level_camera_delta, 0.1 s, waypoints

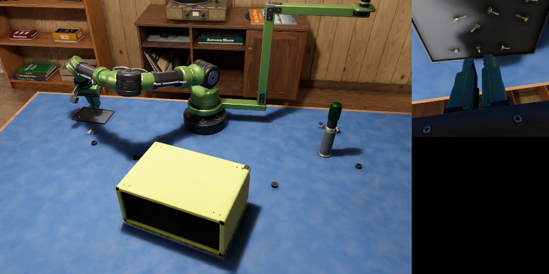R -466 768 1235, 3 94 34, -99 -1 12, 11. Camera 814, -1 61 79, 100 1 0

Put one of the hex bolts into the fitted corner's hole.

R501516502500499499500
